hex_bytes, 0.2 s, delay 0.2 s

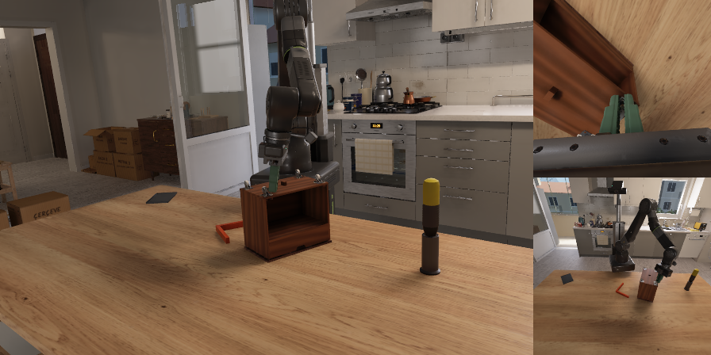R -3 298 1150, -15 99 6, -18 3 -98, 6. Base. Camera 503, -2 23 97, 100 7 0

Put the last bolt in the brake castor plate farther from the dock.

8027FE811800800800FC0800800800
